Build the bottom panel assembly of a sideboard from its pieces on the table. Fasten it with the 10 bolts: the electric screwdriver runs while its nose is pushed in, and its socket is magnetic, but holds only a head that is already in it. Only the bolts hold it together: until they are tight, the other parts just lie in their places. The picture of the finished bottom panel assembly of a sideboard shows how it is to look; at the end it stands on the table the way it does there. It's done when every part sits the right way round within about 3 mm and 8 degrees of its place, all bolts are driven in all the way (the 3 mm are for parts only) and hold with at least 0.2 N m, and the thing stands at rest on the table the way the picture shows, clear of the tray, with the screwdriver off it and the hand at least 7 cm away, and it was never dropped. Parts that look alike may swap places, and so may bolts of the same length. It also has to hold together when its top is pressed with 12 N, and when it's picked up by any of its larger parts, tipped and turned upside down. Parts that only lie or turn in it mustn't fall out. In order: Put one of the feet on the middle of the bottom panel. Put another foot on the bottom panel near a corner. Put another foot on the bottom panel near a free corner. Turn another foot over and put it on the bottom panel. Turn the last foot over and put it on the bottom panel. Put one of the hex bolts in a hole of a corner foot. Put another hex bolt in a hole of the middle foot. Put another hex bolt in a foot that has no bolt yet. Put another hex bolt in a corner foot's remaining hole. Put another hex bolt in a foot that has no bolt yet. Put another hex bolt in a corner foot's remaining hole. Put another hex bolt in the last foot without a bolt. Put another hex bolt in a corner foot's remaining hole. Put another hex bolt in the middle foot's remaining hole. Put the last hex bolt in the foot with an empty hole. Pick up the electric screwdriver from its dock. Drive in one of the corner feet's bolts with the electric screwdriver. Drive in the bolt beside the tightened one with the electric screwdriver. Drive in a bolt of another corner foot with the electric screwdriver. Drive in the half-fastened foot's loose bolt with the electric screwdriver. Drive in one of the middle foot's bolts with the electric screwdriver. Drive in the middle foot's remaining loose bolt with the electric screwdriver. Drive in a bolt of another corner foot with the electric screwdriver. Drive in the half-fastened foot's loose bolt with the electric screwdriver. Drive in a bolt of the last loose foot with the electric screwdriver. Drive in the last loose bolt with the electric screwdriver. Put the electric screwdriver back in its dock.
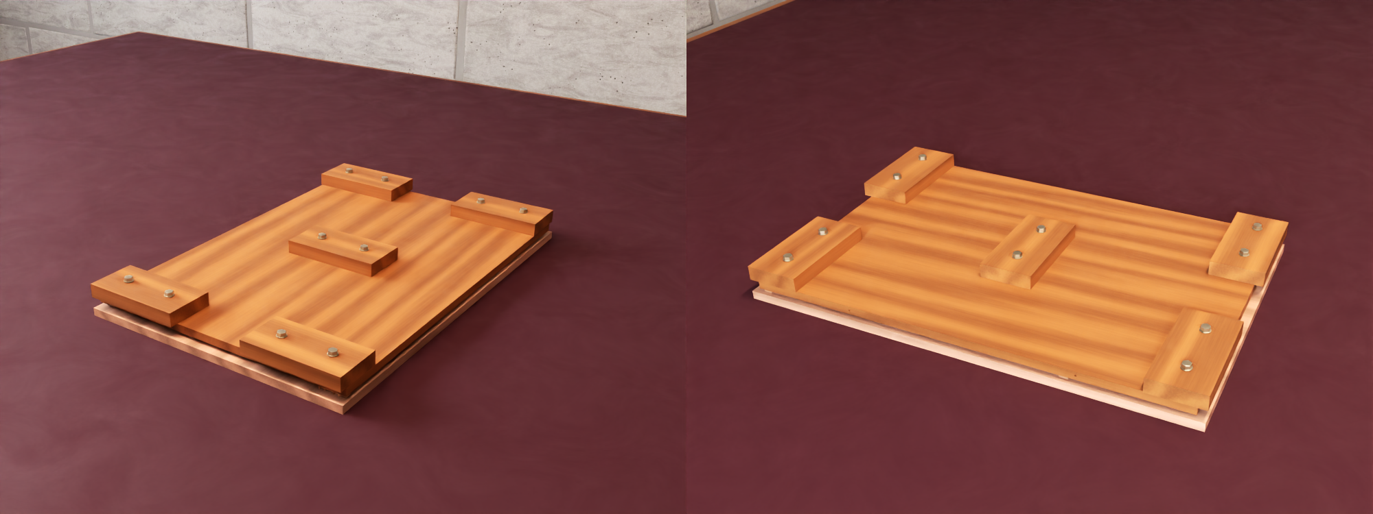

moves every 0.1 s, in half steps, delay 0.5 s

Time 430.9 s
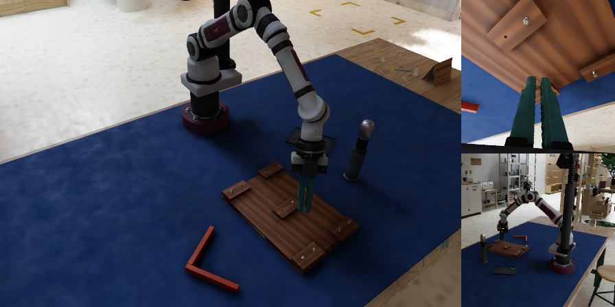C540 R545666393498593462599498489006

R514506607516484505500
R514508607515482503500
R514512607515482503500
R514514607516482505500
R514516607515484506500
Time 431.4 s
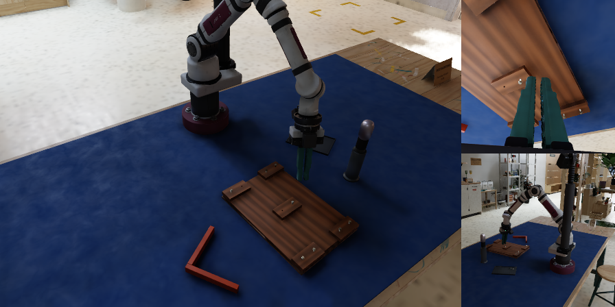C540 R548666420501596473600501506006

R512518605515484506500
R513520604514482505500
R515524605514482505500
R514528599514484505500
R513532591514486505500
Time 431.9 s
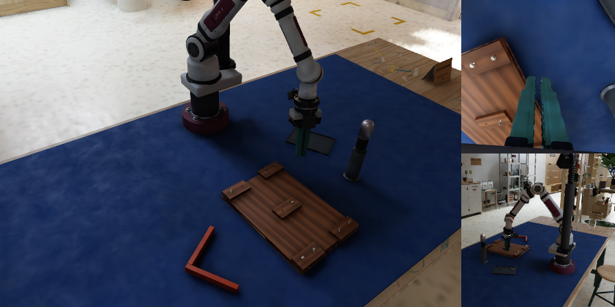C540 R552668447500599484598503521006

R510528571511488505500
R506520546508492503500
R502510524
hold
R500502503
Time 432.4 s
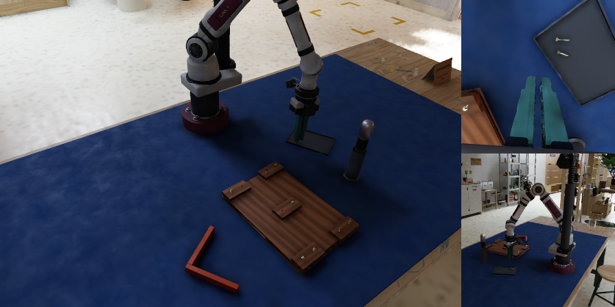C540 R555674473497600494593505535006

hold
hold
hold
hold
hold
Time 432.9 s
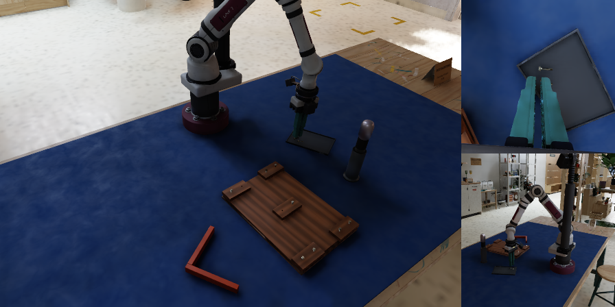C540 R556677481495600497592506540006

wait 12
R499504504
R497508508
R495514514502500501500
R495518514
R496518509
R498512503
R499508502
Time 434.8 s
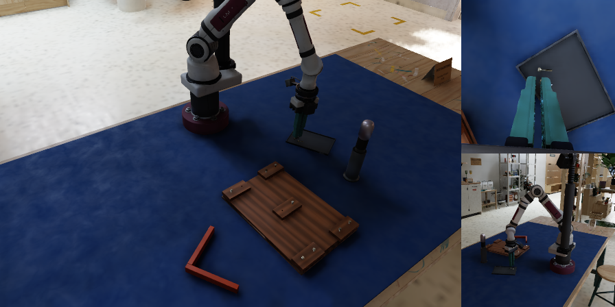C540 R556678482495600497592505540006

hold
hold
R500500500500500500494
hold
hold
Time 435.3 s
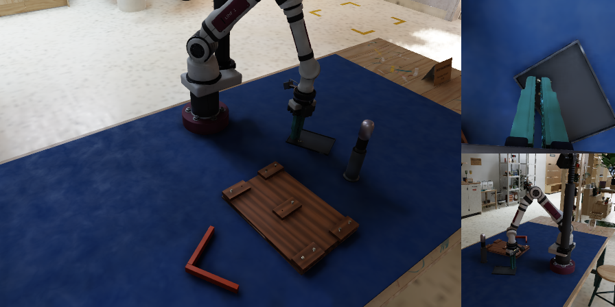C540 R555682484495600498592506540006

hold
hold
hold
hold
hold
hold
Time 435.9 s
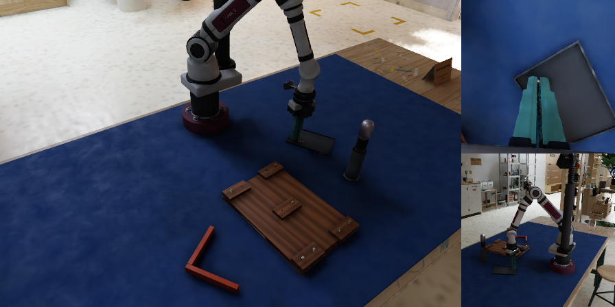C540 R555682484495600498592506540002

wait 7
R500492500
R500484500
R499482494
R499484484500498500500
R500480463500496500500
R498474442500492500500
R495472422500488500500
R491472411499488502500
R484478407499488502500
R478484405497486500500
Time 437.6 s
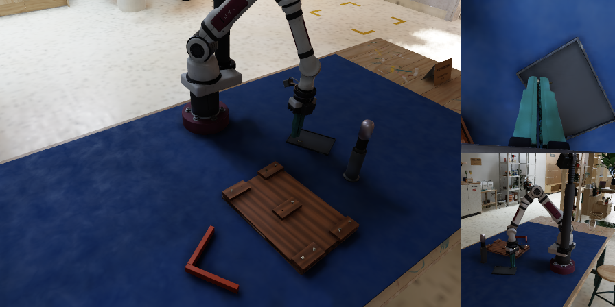C540 R555679483495600498591505540002

R473490405497486500500
R467494406497488500500
R460498409497488500500
R456502411497488500500
R453504416499488502500
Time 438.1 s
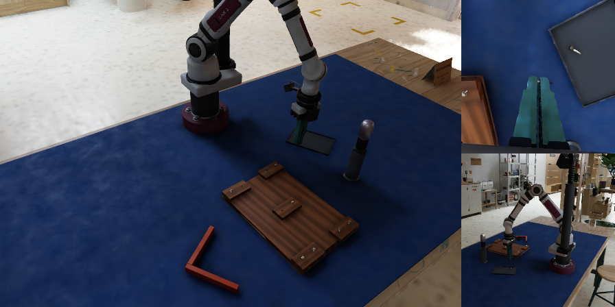C540 R553672463495600499587505549002

R447508417499488502500
R444514421497488500500
R441520425497488500500
R449524438496490502500
R458528452498492503500
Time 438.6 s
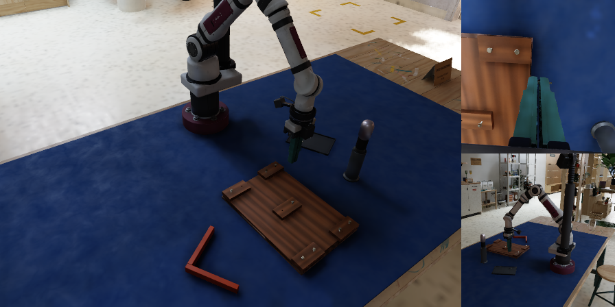C540 R544671440496600498581504558002

R474526471
R488520486
R497512498
R500508500
hold
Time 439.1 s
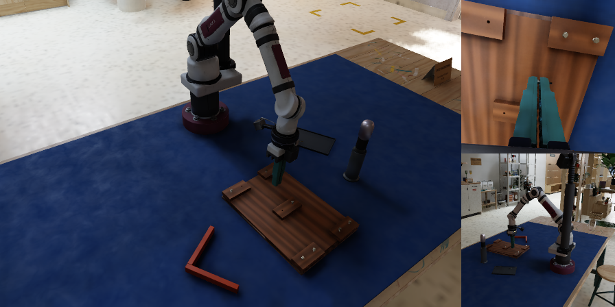C540 R530675421496600498575504566002

R500502500500500500514
R500500500500500500510
hold
hold
hold
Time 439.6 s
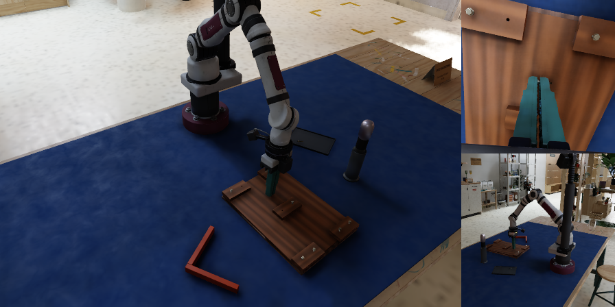C540 R527679417495600497573506568002

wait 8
R500492500
R500482500
R497482500501502498500
R496488499503506500500
R491490498507514500500
R488490499512524501500
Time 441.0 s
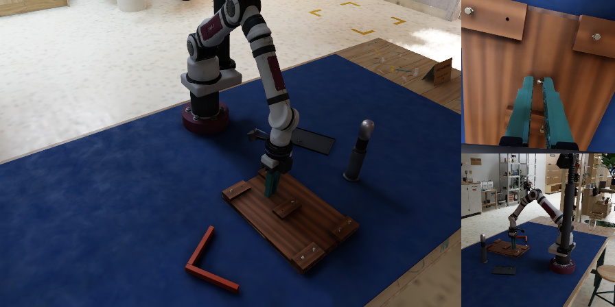C540 R527679417495600497573506568012

R484490498516530502500
R484490498517532500500
R486492499517534500500
R487494501517534500500
R489496502519534501500
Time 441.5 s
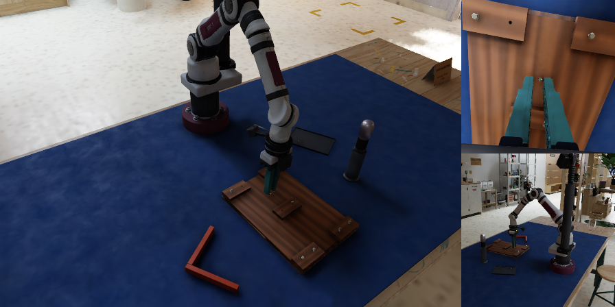C540 R526676417495600500577504564012

R492498501520532500500
R492498501518532499500
R493498500518534499500
R494498501518534499500
R497498500518532499500
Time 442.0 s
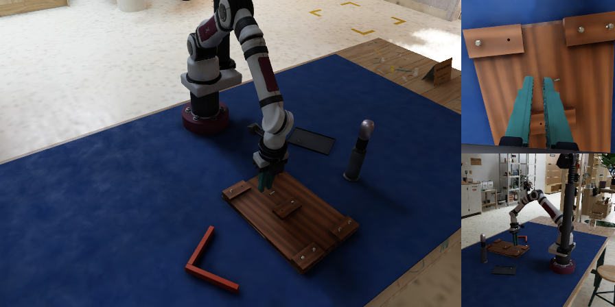C540 R522673416497599516592497539012

R497500500520532497500
R500500500520532497500
R501498498521532495500
R501498498521532495500
R501498498521532495500
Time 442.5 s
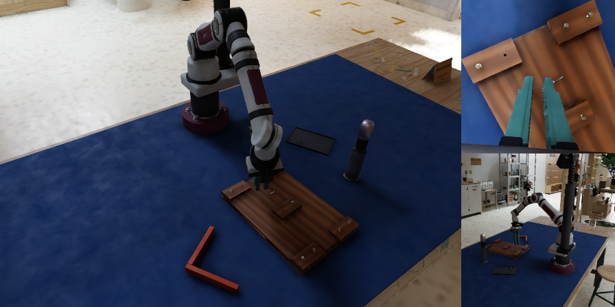C540 R520673416505595532599492509012

R502498497521532495500
R502500494522530494500
R503500492522530494500
R504500491523530492500
R504500491523530492500
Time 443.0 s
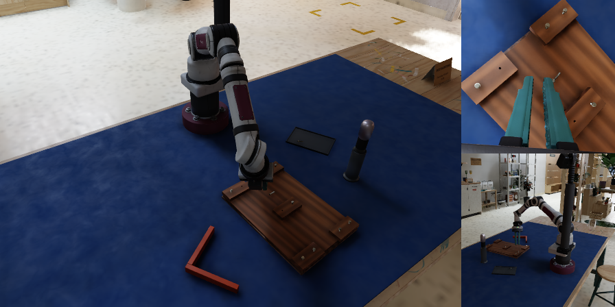C540 R520672416517588544598490482012

R503502490523530492500
R502502487523528492500
R501504486522528491500
R501508488522526491500
R500508490516518492500
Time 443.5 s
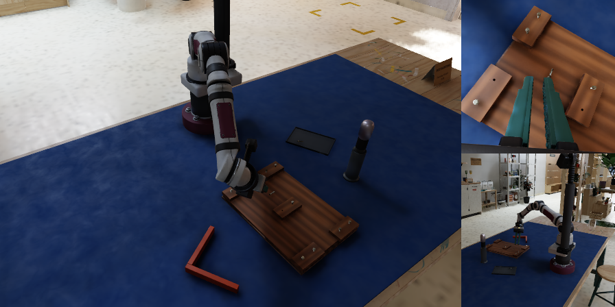C540 R520672415537576554587493451012

R500508493509512494500
R500504497504506498500
R500502500
hold
hold
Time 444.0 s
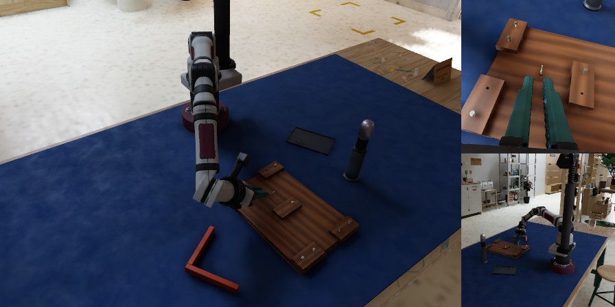C540 R520673411556561557572499430012

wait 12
R503502502
R508504506
R515506513
R520508520
R525512523
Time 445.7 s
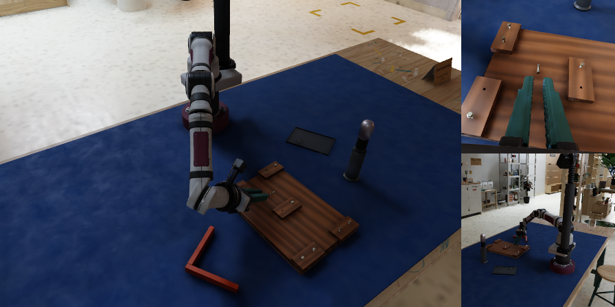C540 R521674411560557556568501427012

R525514523
R517514517
R508512509500502500500
R505510504
R502506501
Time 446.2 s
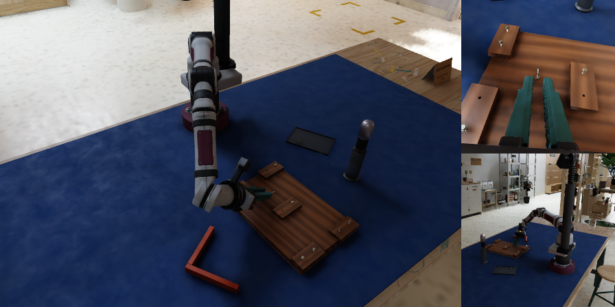C540 R524676414560557556568501427012

hold
R498502499500500500488
R500500500
hold
hold
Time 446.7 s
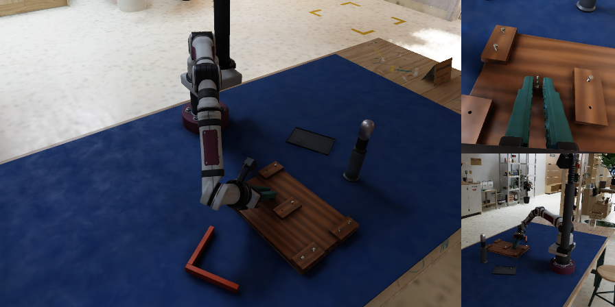C540 R527679417560557556567501426012

hold
hold
hold
hold
hold
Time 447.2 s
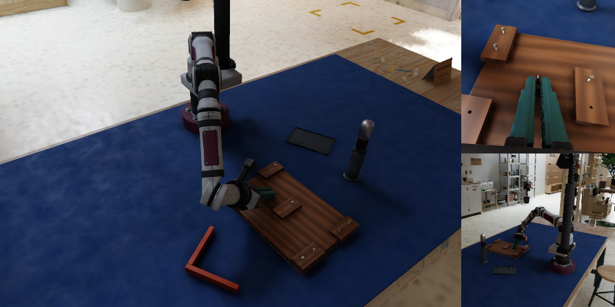C540 R527679417560557556567501426006

hold
hold
hold
hold
R500496500
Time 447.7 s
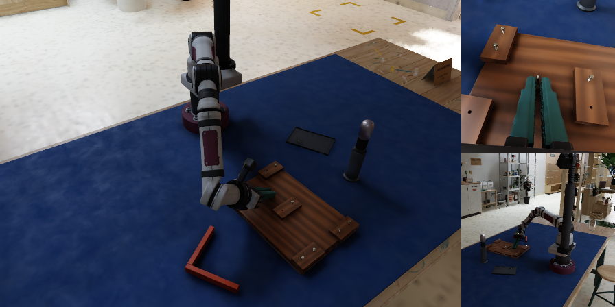C540 R527679417560557556567501426006

R500486500
R501480498498500503500
R500480497496500505500
R502480494490500510500
R504472491484500518500
R505468489479500525500
R505468486475500527500
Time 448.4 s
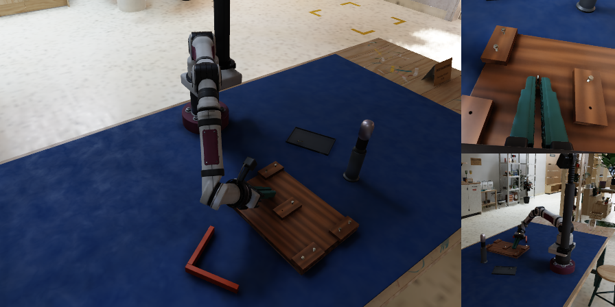C540 R527678417560557556567501426006

R506472485474500528500
R506478485474502528500
R505482486474502528500
R506484485473502530500
R506488485475502531500
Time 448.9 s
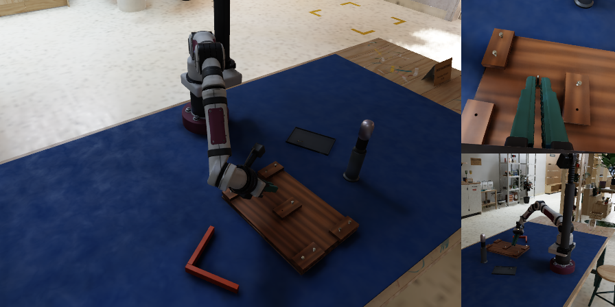C540 R528672415553570548567501426006

R506490485475502531500
R506494485474502528500
R506498485474500528500
R506500485475502531500
R506502485475502531500
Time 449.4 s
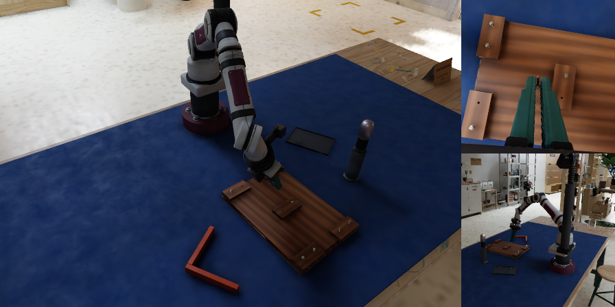C540 R530666411533590529566500425006

R506506485473502530500
R505510484473502530500
R505514484475502531500
R505518486475502531500
R505524486476502529500
